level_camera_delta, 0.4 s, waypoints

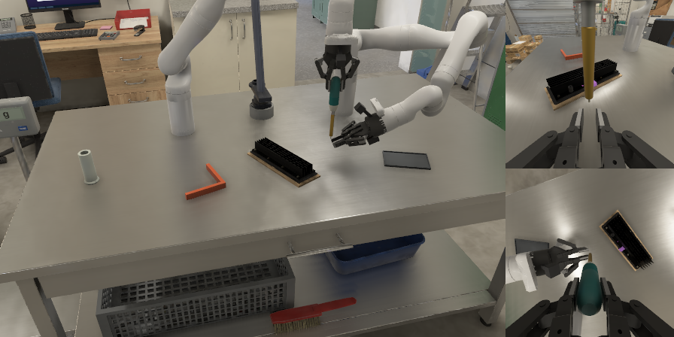R 242 495 1241, 1 100 0, -100 1 6, 31. L 272 696 1244, -91 42 -4, -4 0 100, 18. Camera 778, -1 54 84, 100 2 0

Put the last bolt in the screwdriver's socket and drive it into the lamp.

R408521481500513500469 L500500500
